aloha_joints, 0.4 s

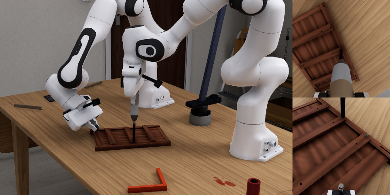R joints 32 35 -15 119 67 67 27, 502 -89 51, -40 67 -62, 86 51 -1, 2. L joints -64 19 102 143 -28 45 15, 411 72 209, 0 0 -100, 71 71 0, 32. Camera 1359 1529 774, -54 -78 -31, -83 56 2
[-1.119, 0.338, 1.789, 2.504, -0.492, 0.780, 0.260, 0.40, 0.562, 0.615, -0.260, 2.084, 1.173, 1.174, 0.475, 0.02]

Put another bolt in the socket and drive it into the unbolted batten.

[-1.112, 0.339, 1.781, 2.500, -0.485, 0.787, 0.254, 0.00, 0.561, 0.652, -0.231, 2.070, 1.220, 1.148, 0.449, 0.00]
